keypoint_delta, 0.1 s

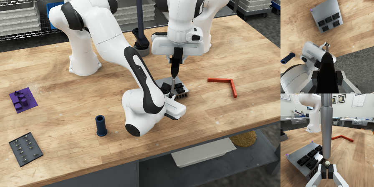R 140 809 859, 60 10 79, 80 0 -61, 3. L 145 617 868, 0 100 0, 100 0 -4, 33. Camera 917, 0 68 74, 100 0 0

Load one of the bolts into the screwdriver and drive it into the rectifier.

R500500500497500503504500497 L501502500466500501532500499
